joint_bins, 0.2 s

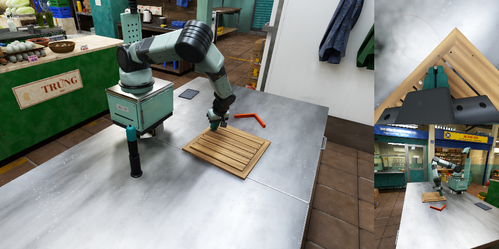R joints 16 67 43 117 -54 30 -79, 324 157 40, -26 23 -94, 63 77 2, 6. Camera 711 -725 649, -45 72 -53, 84 54 2

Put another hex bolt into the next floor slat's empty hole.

128 127 129 128 129 129 128 0
